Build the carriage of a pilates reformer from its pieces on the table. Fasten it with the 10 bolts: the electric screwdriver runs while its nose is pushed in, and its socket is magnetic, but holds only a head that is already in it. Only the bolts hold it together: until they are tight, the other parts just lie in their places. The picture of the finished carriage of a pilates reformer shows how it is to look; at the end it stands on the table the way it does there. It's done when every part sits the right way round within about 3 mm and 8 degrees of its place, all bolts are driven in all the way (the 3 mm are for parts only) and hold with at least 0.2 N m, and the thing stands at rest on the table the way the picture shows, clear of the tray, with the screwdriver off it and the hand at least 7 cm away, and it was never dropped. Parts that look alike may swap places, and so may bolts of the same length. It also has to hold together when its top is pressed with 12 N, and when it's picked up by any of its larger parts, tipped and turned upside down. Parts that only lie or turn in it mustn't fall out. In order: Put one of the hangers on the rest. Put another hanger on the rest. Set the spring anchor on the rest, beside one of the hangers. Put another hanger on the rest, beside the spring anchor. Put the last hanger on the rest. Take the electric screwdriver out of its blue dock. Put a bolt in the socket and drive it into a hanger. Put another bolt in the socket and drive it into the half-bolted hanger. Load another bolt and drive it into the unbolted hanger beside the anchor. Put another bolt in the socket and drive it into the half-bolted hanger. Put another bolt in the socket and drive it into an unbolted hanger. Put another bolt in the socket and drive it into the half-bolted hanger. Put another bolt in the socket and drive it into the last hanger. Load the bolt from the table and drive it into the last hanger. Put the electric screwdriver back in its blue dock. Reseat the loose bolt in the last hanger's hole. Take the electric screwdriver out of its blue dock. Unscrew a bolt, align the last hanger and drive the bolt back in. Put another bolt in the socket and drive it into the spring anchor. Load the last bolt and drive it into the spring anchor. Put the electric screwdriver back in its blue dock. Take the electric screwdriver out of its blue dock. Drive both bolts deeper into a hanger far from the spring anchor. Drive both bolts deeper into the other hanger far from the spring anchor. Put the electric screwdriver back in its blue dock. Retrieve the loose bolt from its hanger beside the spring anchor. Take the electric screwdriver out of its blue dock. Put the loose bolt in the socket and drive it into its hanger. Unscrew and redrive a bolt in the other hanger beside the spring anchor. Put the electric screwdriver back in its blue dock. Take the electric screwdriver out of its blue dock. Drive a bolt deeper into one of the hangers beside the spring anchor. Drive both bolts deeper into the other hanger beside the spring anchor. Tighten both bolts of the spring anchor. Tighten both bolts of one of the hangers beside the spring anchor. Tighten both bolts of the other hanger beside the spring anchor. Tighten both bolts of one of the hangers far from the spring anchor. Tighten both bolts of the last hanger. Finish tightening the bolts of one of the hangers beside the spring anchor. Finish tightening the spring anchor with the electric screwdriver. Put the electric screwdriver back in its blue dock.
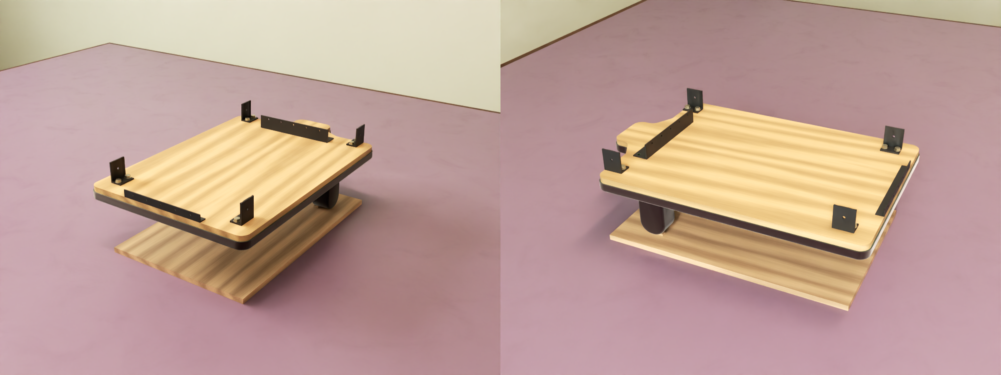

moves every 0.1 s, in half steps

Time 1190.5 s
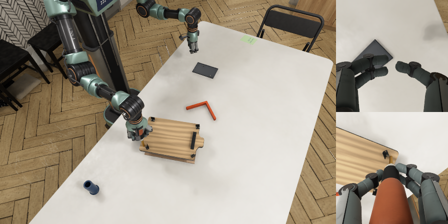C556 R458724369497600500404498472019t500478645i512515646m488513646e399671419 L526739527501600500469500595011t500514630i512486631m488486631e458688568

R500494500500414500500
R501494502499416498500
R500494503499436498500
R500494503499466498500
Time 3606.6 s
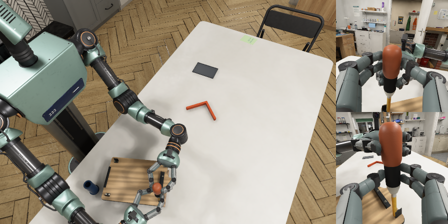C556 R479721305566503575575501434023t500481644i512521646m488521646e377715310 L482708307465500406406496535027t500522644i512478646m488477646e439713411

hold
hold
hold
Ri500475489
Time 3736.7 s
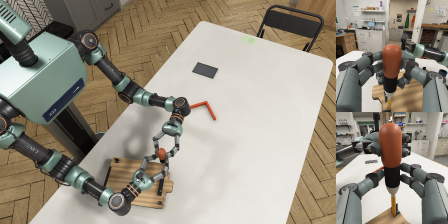C556 R483721339566499575575500434026t500478645i512521647m488521647e375728334 L485709342464502407407500536028t500522644i512478646m488478646e439725435

Rt500533482i500472488m500474489
Rt500531483
Rt500532483i500472488m500474489
hold
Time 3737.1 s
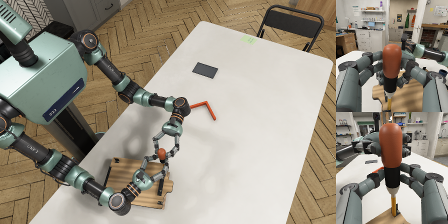C556 R484721339566499575575500434023t500481644i512520647m488520646e375728334 L485709342464502407407500536028t500522644i512478646m488478646e439725435

hold
hold
hold
hold
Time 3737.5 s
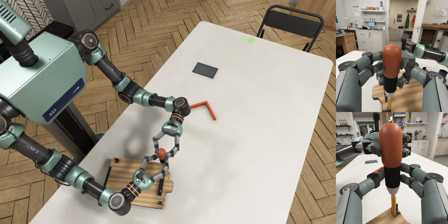C556 R484721339566499575575500434023t500481644i512520647m488520646e375728334 L485709342464502407407500536028t500522644i512478646m488478646e439725435

hold
hold
hold
hold
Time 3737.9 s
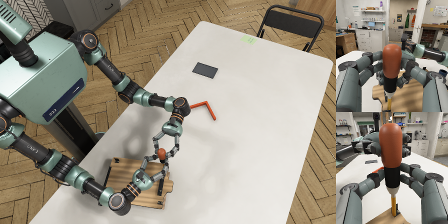C556 R484721339566499575575500434023t500481644i512520647m488520646e375728334 L485709342464502407407500536028t500522644i512478646m488478646e439725435

hold
Rt500531484
hold
hold
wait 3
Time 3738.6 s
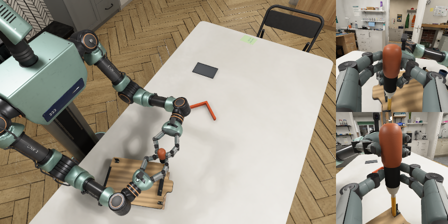C556 R484721339566499575575500434023t500481644i512520647m488520646e375728334 L485709342464502407407500536028t500522644i512478646m488478646e439725435

hold
hold
hold
hold
hold
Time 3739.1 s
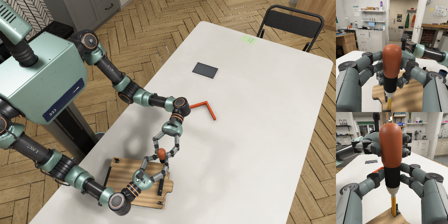C556 R484721339566499575575500434023t500481644i512520647m488520646e375728334 L485709342464502407407500536028t500522644i512478646m488478646e439725435

hold
hold
hold
hold
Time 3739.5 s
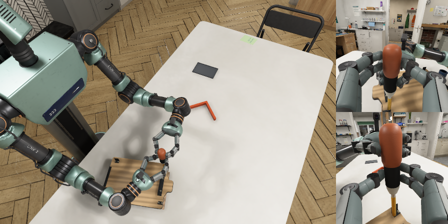C556 R484721339566499575575500434023t500481644i512520647m488520646e375728334 L485709342464502407407500536028t500522644i512478646m488478646e439725435

hold
hold
hold
hold
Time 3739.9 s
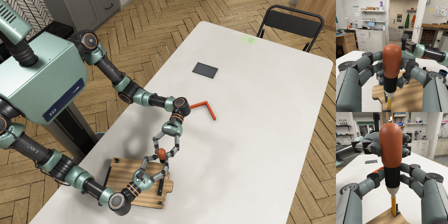C556 R484721339566499575575500434023t500481644i512520647m488520646e375728334 L485709342464502407407500536028t500522644i512478646m488478646e439725435

hold
hold
hold
hold
hold
Rm500474488
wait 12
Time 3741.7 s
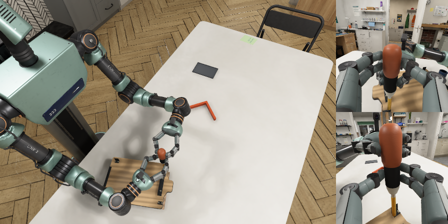C556 R484721339566499575575500434023t500481644i512520646m488520646e375728334 L485709342464502407407500536028t500522644i512478646m488478646e439725435

R496502501 L497500500
R497506502 L497504500
R497510502 L497508500
R497514502 L497512500t500469484
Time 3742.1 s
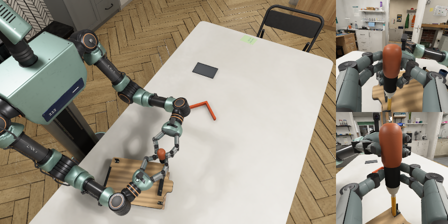C556 R483722339567498575575499433023t500481644i512520646m488520646e375728334 L485710342464502407407500536028t500522644i512478646m488478646e438725435

hold
hold
hold
hold
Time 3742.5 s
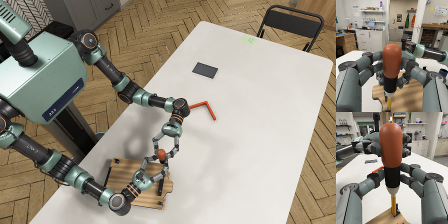C556 R483722339567498575575499433023t500481644i512520646m488520646e375728334 L485711342464502407407500536028t500522644i512478646m488478646e438726435

hold
Ri500472487
R500498503 L500496500
R500494503 L500492500
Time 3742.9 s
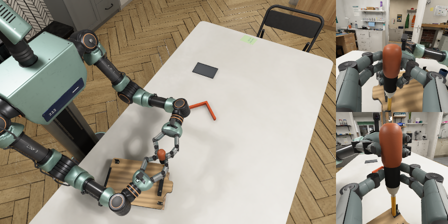C556 R483722339567499575575500433022t500481644i512520646m488520646e375728334 L485711342464502407407500536028t500522644i512478646m488478646e438726435

R500492503 L500490500
R497492502 L498490501
hold
hold
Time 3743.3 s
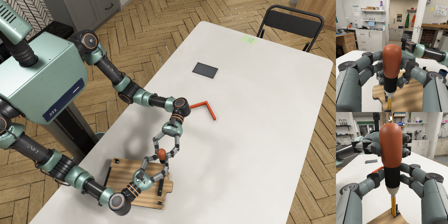C556 R484722339567499575575500433022t500481644i512520646m488520646e375728334 L485710342464502407407500536028t500522644i512478646m488478646e439726435

R497496502
hold
hold
hold
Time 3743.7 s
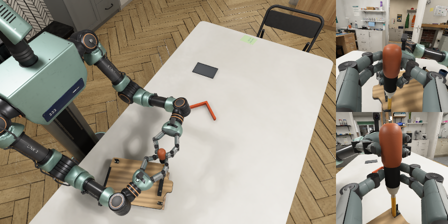C556 R483721339567499575575500433022t500481644i512520646m488520646e375728334 L485710342464502407407500536028t500522644i512478646m488478646e439726435

hold
Rt500529485i500473488m500475489
R498498501500494500500t500515495i500486496m500487496 L497496500500496500500
R498498501500488500500t500499500i500500501m500500501 L496496501500490500500
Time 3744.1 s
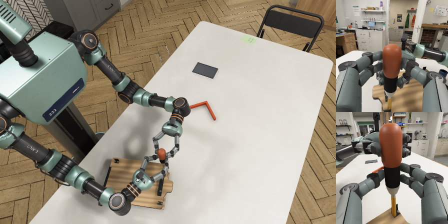C556 R484721339566499575575500434023t500480645i512520646m488520646e376727334 L485709342465502406406500535028t500522644i512478646m488478646e438726435

R498496501500488500500t500498500i500501500m500501500 L496494501500490500500
Rt500498500i500503500m500503500 L496494501
Rt500497499i500503499m500503499
R497494502t500492500i500508500m500508500 L496492501
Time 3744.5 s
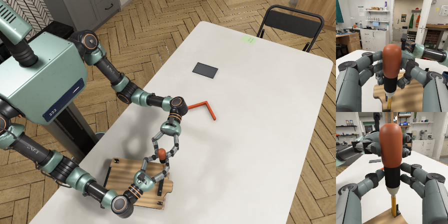C556 R484721339562499579579500438029t500477645i512523647m488523646e378726332 L485709342469502405405499531027t500522644i512478646m488478646e436727436

hold
R498494501i500505500 L497492502t500469485
Rt500497501 L497492502
R498494501 L497492502
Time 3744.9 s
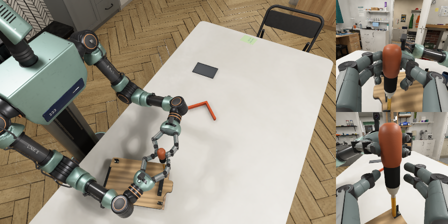C556 R484720339562499579579500438043t500470645i512530647m488530646e378726332 L485708342469502405405499531027t500522644i512478646m488477646e436727436

R497494500 L498494501
R497492500 L498492501
R497492500500502500500 L498492501
R497492502500504500500 L498492501500504500500
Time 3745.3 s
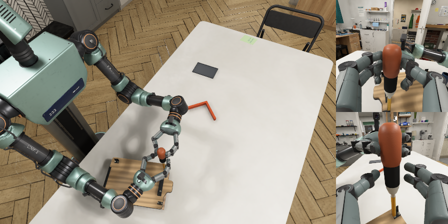C556 R484720339562499578578500438044t500469646i512530647m488530646e378726332 L485708342469502405405499531027t500522644i512478646m488477646e436727436

R495494504500508500500 L498492501500508500500
R497492502500510500500 L498490501500510500500
hold
R498494501
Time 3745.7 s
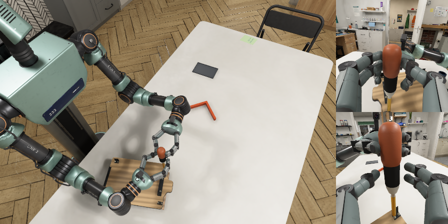C556 R483719339566499575575500434044t500469646i512530647m488530646e376727334 L485706342464502407407499536027t500522644i512478646m488477646e439725435

L498498501
hold
hold
hold
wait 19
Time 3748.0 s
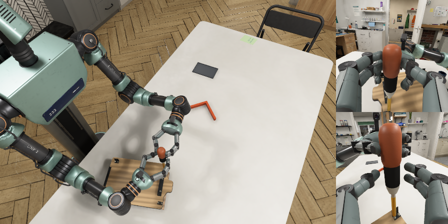C556 R483718339566499575575500434044t500469646i512530647m488530646e376727334 L485706342464502407407499536027t500522644i512478646m488477646e439725435

hold
hold
hold
hold
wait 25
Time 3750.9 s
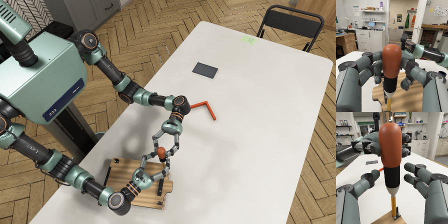C556 R483718339566499575575500434044t500469646i512530647m488530646e376727334 L485706342464502407407499536027t500522644i512478646m488477646e439725435

hold
R501498502 L502498499
R507500500497502500500 L507498500
R513500498 L512498499
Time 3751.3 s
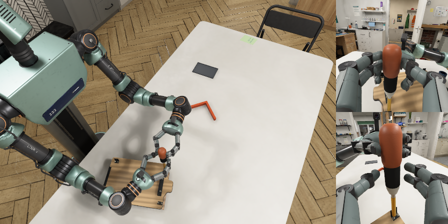C556 R485719339567500575575499433044t500469646i512530647m488530646e376727334 L486707342464502407407499536027t500522644i512478646m488477646e440725435

R512502496 L513498498
R506502498 L509500498
R502500499
R498500501 L498500501
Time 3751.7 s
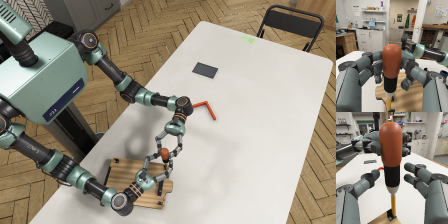C556 R486719339567500575575499433044t500469646i512530647m488530646e378726333 L488707341464502407407499536027t500522644i512478646m488477646e441724434

R498502501 L497500500
R497504502 L497504500
R498504501t500503500i500497500m500498500 L497504500
R498504501t500505500i500495500m500495500 L498504501
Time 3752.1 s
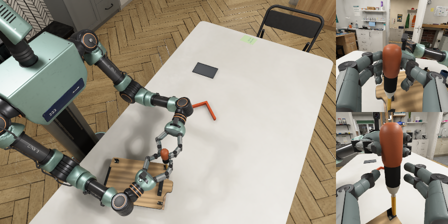C556 R486721339567500575575499433042t500470646i512529647m488529646e378726333 L488708341464502407407499536027t500522644i512478646m488477646e441724434

Rt500505500i500495500
Rt500505500i500495500m500495500
Rt500505500i500495500m500495500 L497500500
Rt500505500i500495500
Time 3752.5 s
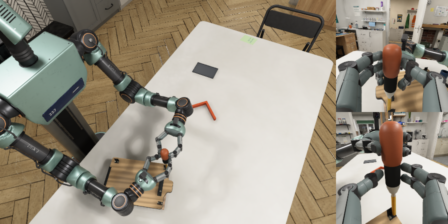C556 R486721339567500575575499433030t500477646i512523647m488523646e378726333 L488709341464502407407499536027t500522644i512478646m488478646e441724434

Rt500505500i500495500m500495500
Rt500505500i500500499m500495500
Rt500504499i500496499m500498500 L498500501
Rt500517493i500486495m500488496
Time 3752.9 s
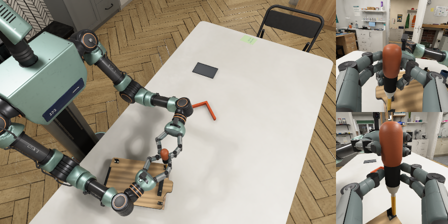C556 R486721339567500575575499433026t500479646i512522647m488522647e378726333 L488709341464502407407499536027t500522644i512478646m488478646e441724434

Rt500528485i500476491m500478491
Rt500533481i500472488m500474488
R497498500
Rt500531483m500474489
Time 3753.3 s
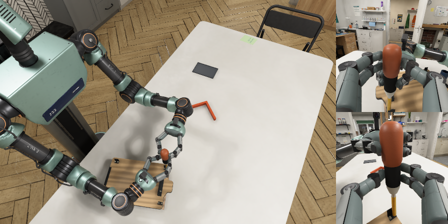C556 R487721339567500575574499433023t500481645i512521646m488521646e378726334 L488709341465502407406499535028t500522644i512478646m488478646e441724434

Ri500472488
hold
hold
hold
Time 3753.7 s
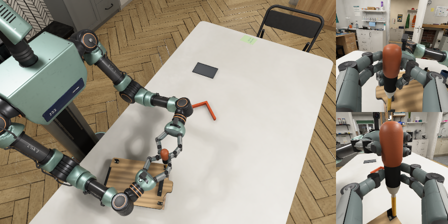C556 R487721339567500574574499433023t500481645i512521646m488521646e378726334 L488709341465502407406499535028t500522644i512478646m488478646e441724434

hold
hold
hold
hold
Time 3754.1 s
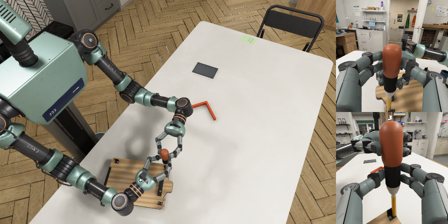C556 R486721339567500574574499433023t500481645i512521646m488521646e378726333 L488709341465502407406499535028t500522644i512478646m488478646e441724434

hold
hold
hold
hold
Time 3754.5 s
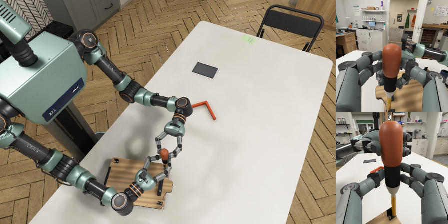C556 R486721339567500574574499433023t500481645i512521646m488521646e378726333 L488709341465502407406499535028t500522644i512478646m488478646e441724434

hold
Rm500473488
hold
hold
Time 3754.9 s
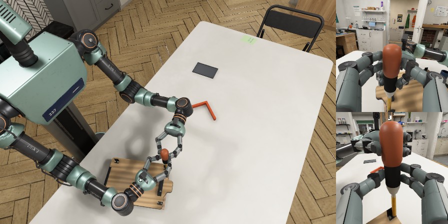C556 R486721339567500574574499433023t500481645i512521646m488521646e378726333 L488709341465502407406499535028t500522644i512478646m488478646e441724434

hold
hold
hold
hold
